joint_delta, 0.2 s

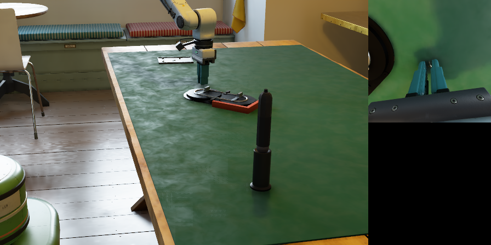R joints -49 85 125 111 110 60 100, 786 38 20, 0 0 -100, -20 98 0, 12. Torso joints 436. Base. Camera 336 -1912 578, 18 92 -34, 98 -19 0

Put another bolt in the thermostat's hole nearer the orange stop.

R502494504494505497498500
